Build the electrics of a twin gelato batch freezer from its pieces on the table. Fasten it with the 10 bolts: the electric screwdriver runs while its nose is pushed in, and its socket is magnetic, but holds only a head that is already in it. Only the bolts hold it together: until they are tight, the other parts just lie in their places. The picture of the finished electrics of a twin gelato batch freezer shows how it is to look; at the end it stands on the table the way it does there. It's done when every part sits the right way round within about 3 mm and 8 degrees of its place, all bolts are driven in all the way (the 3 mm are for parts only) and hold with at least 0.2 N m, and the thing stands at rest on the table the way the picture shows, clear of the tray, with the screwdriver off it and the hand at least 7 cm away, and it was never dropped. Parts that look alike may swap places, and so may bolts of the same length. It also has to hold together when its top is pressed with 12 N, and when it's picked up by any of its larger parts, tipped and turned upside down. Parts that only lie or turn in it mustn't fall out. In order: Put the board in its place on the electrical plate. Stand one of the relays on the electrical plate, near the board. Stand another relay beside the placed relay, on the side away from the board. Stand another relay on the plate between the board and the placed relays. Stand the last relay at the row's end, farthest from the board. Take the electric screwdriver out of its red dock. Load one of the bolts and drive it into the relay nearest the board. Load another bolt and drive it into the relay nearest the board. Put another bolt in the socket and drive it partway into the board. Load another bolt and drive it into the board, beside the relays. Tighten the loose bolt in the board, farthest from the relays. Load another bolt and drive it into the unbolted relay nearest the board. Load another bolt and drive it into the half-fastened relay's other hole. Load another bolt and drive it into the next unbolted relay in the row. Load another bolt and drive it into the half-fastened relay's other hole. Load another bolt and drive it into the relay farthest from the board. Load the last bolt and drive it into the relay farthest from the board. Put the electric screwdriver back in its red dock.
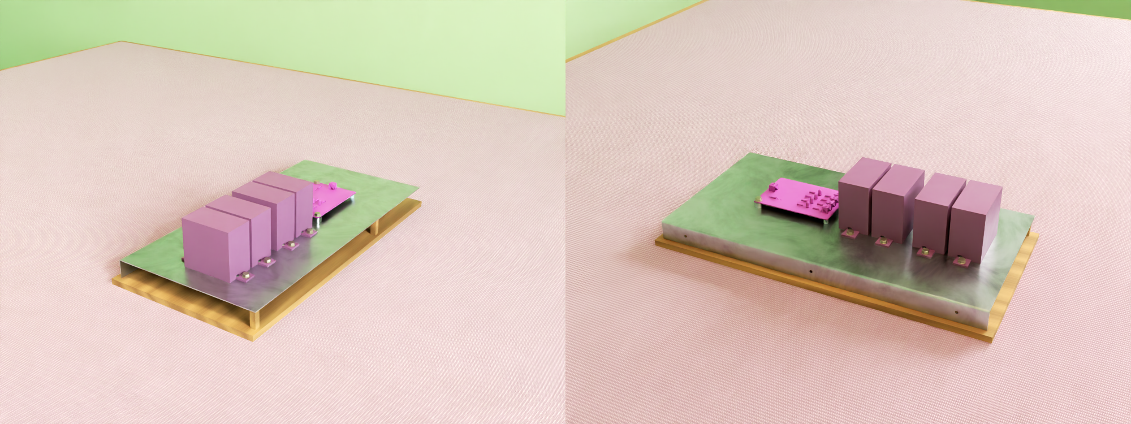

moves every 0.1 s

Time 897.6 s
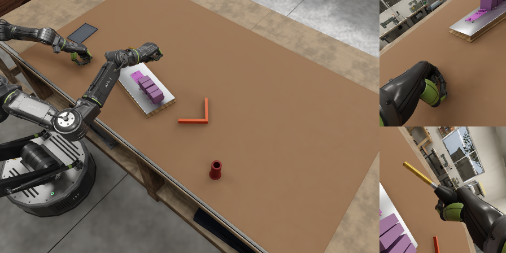C557 R456729478548586517540462583000t535563603i520536570m506535570r491531564l478531560e393705381 L356778522514598484412505454000t518461606i520448609m506457574r490460566l479461560e256744545

Lt500498498i500504497m500500498r500500498l500500498
Lt500497498i500505497m500500497r500500497
Rr498510490 Lm500500497r500500497l501500497
Li501504498m500500497r500500497
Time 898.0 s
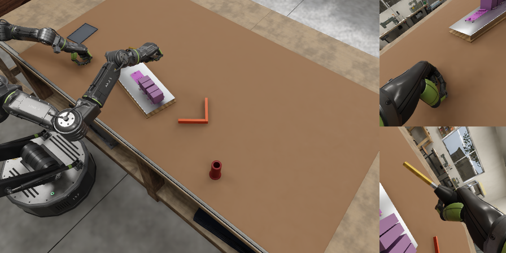C557 R456729478548586517540462583000t535563603i520536570m506535570r491531564l478531560e393705381 L356778522514598484412504454000t518461605i519449608m506457572r490460564l479461558e256744545

Ri502507487 Lm500500497r500500497l501499497
Lm500500497r500500497
Lm500500497r500500497l500500498
Lm500500497r500500497l500500498
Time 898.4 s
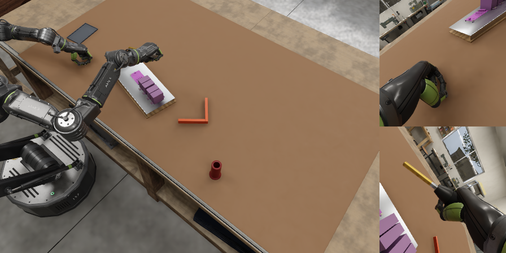C557 R456729478548586517540462583000t535563603i520536570m506535570r491531564l478531560e393705381 L356778522514598484412505454000t518461605i520449608m506457568r490460560l479460554e256744544

R497498501 Lt500496498m500500497l500500498
R493499505 L498500500i500505497m500500497r500499498l500499498
R487500511 L498495502499499500500m500499498
R478500519 L499486507498498500500i501505497m500499498
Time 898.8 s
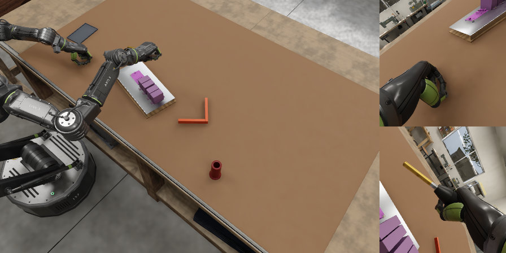C557 R454729480548586517540462583000t535563603i520536570m506535570r491531564l478531560e394706382 L356778522513598483412504453000t518461605i519449608m507456564r490459557l479460552e256744545

R471501526i501508486 L500477513496496500500r499499499l500499499
R466503531 L501471522493494500500t501495498m500499499
R464505532m499508488 L501469531490491500500r500499499
R464507533 L501468537488490500500r500499499
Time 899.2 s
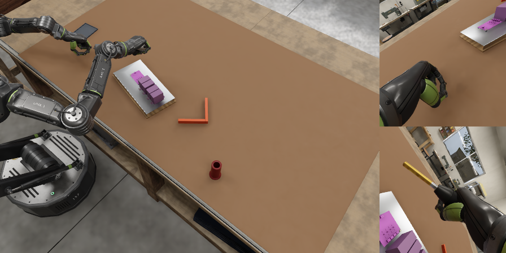C557 R440732493548586517540462583000t535563603i520536570m505535570r491531564l478531560e396709390 L357767531515596475416499445000t518461605i519449608m507455563r490458556l479459551e256739548

R465508533 L501470540487489501500
R465508534r499510490e505510532 L502469543487489502500
R465507535 L502469542487489502500r500499500
R466506535m500508488 L502471538488490502500
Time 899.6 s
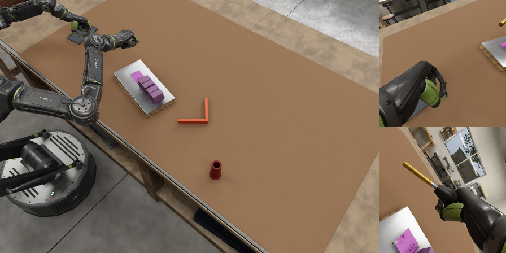C557 R426736507548586517540462583000t535563603i520536570m505535570r491531564l478531560e398714403 L358754549518589459427485434000t518461606i519449608m507455563r490457556l479459551e257731551

R465507534 L501475531489491502500
R465505533l502510491e499509539 L500481522493494501500
R465506533 L499488512496496501500
R466506533 L499494505
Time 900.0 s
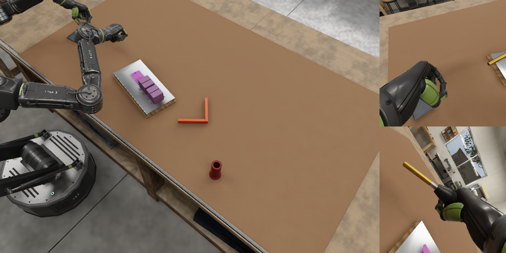C557 R411740522548586516540462583000t535563603i520536570m505535570r491531564l478531561e397719420 L359746559521584451434475429000t518461606i519449608m507455563r490457556l479459551e261726552

R467507531
R470507528l501509491
R473506524e491505530
R478505518
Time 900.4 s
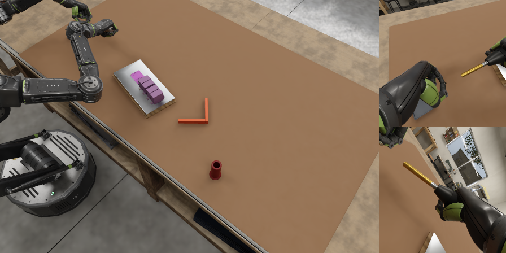C557 R399743535548586516540462583000t535563603i520536570m505535570r491531564l478531561e393723435 L359746559521584450434475429000t518461606i519449608m507455563r490457556l479459551e261726553

R482504513i501508487
R487503508
R492501504
hold
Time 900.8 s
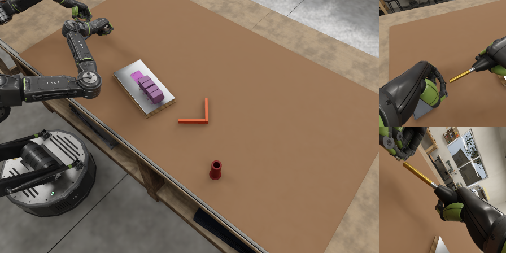C557 R393745539548586516540462583000t535563603i520536570m505535570r491531564l478531561e391724440 L358746559521584451434475429000t518461606i519449608m507455563r490457556l479459551e261726553

L499498499
hold
Rr500510490 Lt500495498
hold
hold
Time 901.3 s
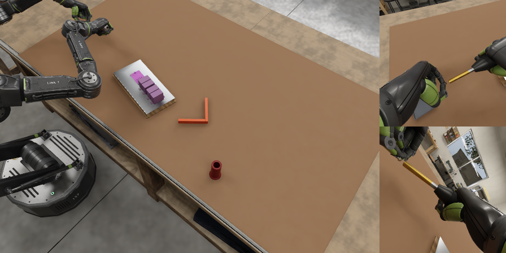C557 R393746539548586516540462583000t535563603i520536570m505535570r491531564l478531561e391724441 L358745559521584451434475429000t518461606i519449608m507455563r490457556l479459551e261726553

hold
hold
Rr499510489
hold
hold
hold
Rr498510490
hold
hold
hold
hold
hold
hold
hold
Ri500507486r499510490l501509491
hold
hold
hold
hold
Ri501508486
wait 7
Ri502507486
hold
hold
hold
Lt500495497
hold
hold
Li501505497
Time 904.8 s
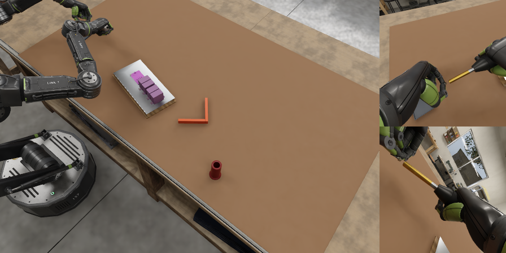C557 R393746539548586516540462583000t535563603i520536570m505535570r491531564l478531560e391724440 L358746559521584451434475429000t518461606i519449608m507455563r490457556l479459551e261726553

Rr500510490
Ri501508487m500508487
hold
Rr499510490 Lt501490494i502509494m500501501r500500501l500500501
Rl501509490 Lt502486491i503513491
Lr499500500
Lt502485490i503514490m500499500
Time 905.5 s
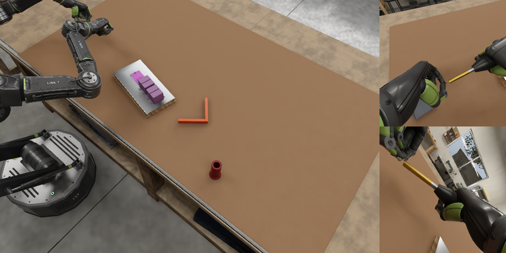C557 R393746539548586516540462583000t535563603i520536570m506535569r491531564l478531560e391724440 L358746559521584451434475429000t518461606i519449608m507456563r490457557l478459552e261726553

Lr500500499l500500499
Rm500508488l501509491
hold
Rr498510490
hold
hold
Lm500500499
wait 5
Rr499510490
Ri500508486
R498499500
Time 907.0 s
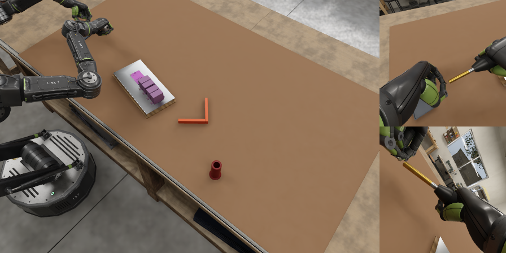C557 R393746539548586516540462583000t535563603i519536570m506535569r491531564l478531560e391724440 L358746559521584451434475429000t518461606i519449608m507455562r490457556l478459551e261726553

hold
R497499501
R496499502
R496500502i501508487
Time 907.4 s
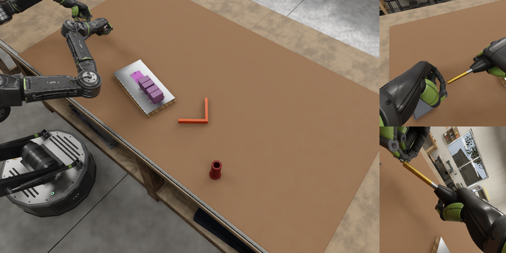C557 R392746540548586516540462583000t535563603i519536570m506535569r491531564l478531560e390725441 L358746559521584451434475429000t518461606i519449608m507455562r490457556l478459551e261726553

R496500502
R496499502m499508488
R497499501
R496499501 L500498499
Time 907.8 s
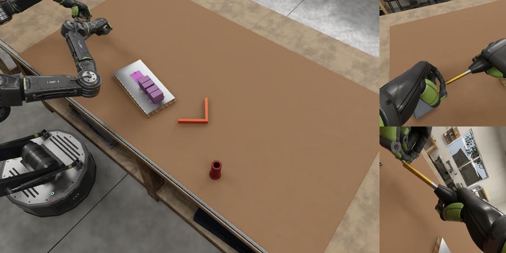C557 R391747541548586516540462583000t535563603i519536570m505535569r491531564l478531560e390725442 L358746559521584451434475429000t517461606i519449608m507455562r490457556l478459551e261726553

R496499501
R496499502
R495500502i502507486
R494500503
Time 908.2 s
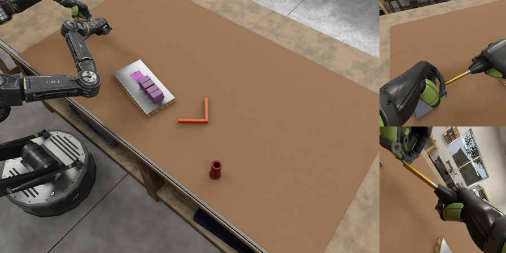C557 R391747541547587517541462583000t535563603i520536570m505535569r491531564l478531560e390725443 L358746560521584451435474429000t517461606i519449608m507455562r490457556l478459551e261726553

R494500503
R494500503
R494501502m500508489
R494501502 L502498496
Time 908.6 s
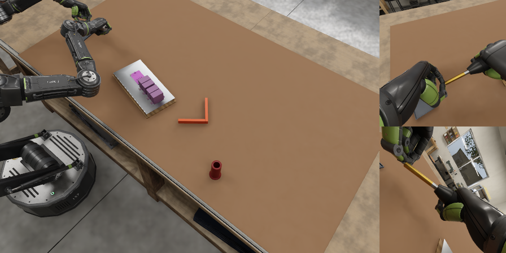C557 R390748542547587517541461583000t535563603i520536570m505535570r491531564l478531560e389726444 L358746560521584451435474429000t517461606i519449608m507455562r490457556l478459551e261726553

Ri501508487l502510491 Li503514490
hold
R495499501
Rm500508488
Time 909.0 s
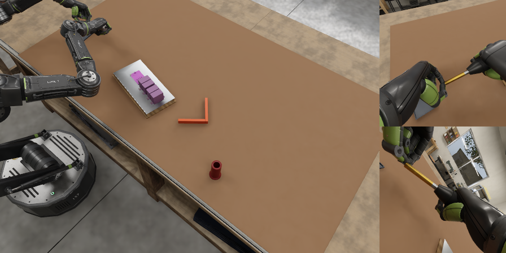C557 R390748542547587517541462583000t535563603i520536570m505535570r491531564l478531561e389726444 L358746560521584451435474429000t517461606i519449608m507455562r490457556l478459551e260726553

hold
Rr500510490l501509491
Lt503485490
hold
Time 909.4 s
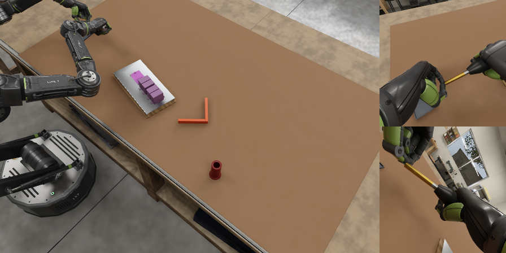C557 R390748542547587517541462583000t535563603i520536570m505535570r491531564l478531561e389726444 L358746560521584451435474429000t517461606i519449608m507455562r490457556l478459551e260726553

Lt502487492i502511493
R496499500 Lt502490494i502508495
Lt501492495i501506496
R497498499r499510490 Lt501494496i501505497
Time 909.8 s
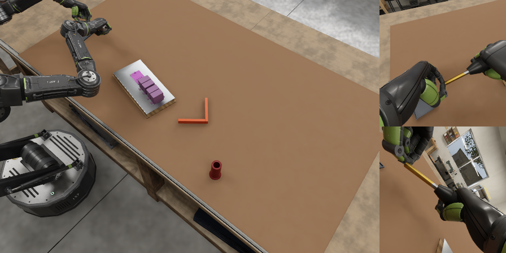C557 R390748542547587517541461583000t535563603i520536570m505535570r491531564l478531561e389726444 L358746560521584451435474429000t517461606i519449608m507455562r490457556l478459551e260726553

R498497498 Lt501495497i501504498
R499497498 L502496496t501496497
R500497497 Lt501496498i501503499m500500501l501500501
R501497497 L501497497t501497498m500501502r500500501
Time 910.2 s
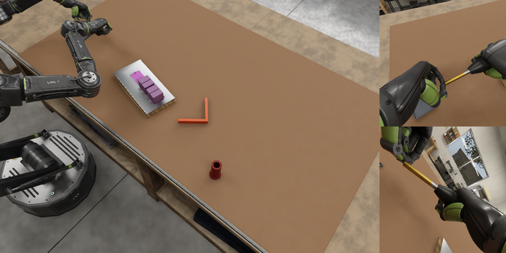C557 R391747541547587517541462583000t535563603i520536570m505535570r491531564l478531561e389726443 L358746559521584450434474429000t518461606i520449608m507455563r490457556l478459551e261726553

R502497496r498510490 Ll501500502
R504496495e503495497 Lm500501502r500501502
R505495495 Lm500500502l500501502
R504495496 Lt500497498i500502498m500500502
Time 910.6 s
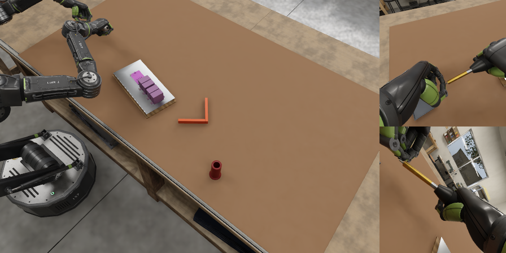C557 R393746540548586516540462583000t535563603i520536570m505535570r491531564l478531561e391724441 L359746559521584451434475429000t518460605i520450608m507456565r490458558l478459553e261726553

R502496497 Lt500498500i500502498m500500502r500500501
hold
Lt500499500r500500501l501500501
Rr499510490 Lm500500501
L499499499
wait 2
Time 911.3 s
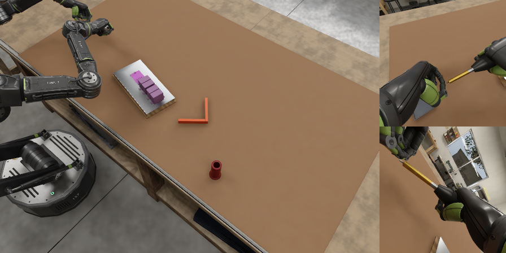C557 R393746539548586516540462583000t535563603i520536570m505535570r491531564l478531561e391724440 L359746559521584451434475429000t518460605i520449608m507456568r490458560l479460554e261726553

hold
Rl501509490
Ri501507486 Lr500501501
hold
hold
hold
hold
hold
hold
hold
Rl501509491
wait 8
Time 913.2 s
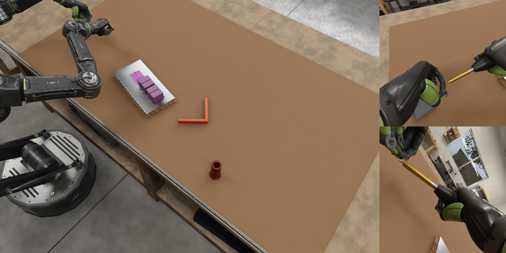C557 R393746539548586516540462583000t535563603i520536570m505535570r491531564l478531560e391724440 L359746559521584451434475429000t518460605i520449608m507456568r490459561l479460555e261726553

Rm500508487
hold
Rr500510490
hold
hold
Rr499510490
hold
hold
Rm500508488
hold
hold
hold
Rr498510490
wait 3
Rm499508488
hold
Rr499510490
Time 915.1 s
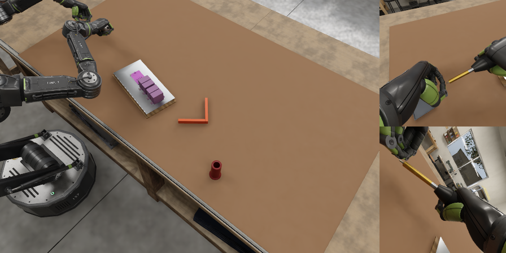C557 R393746539548586516540462583000t535563603i520536570m505535570r491531564l478531560e391724440 L359746559521584451434475429000t518460605i520449608m507456568r490459561l479460555e261726553

hold
hold
Rm500508488
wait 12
Ri501508487
hold
hold
hold
R500498499 Li500501499m500500501
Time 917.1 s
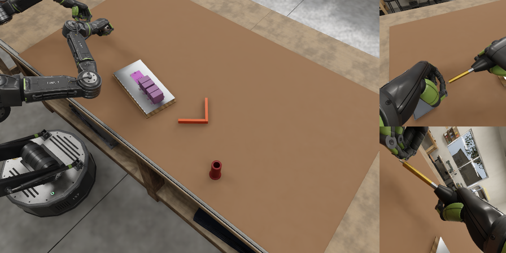C557 R393746539548586516540462583000t535563603i520536570m505535570r491531564l478531560e391724440 L359746559521584451434475429000t518460605i520449608m507456568r490459561l479460555e261726553

R501497497 Lt499506502i499494500m500500502r500500501l500500502
R504495493499500500500 Lt499515502i498483501m500500505r500500502
R511493487498501498500 Lt499518501i497478500m500500505
R519490480496501496500r500510490 Lt499514500m500501503r500500502l500500502
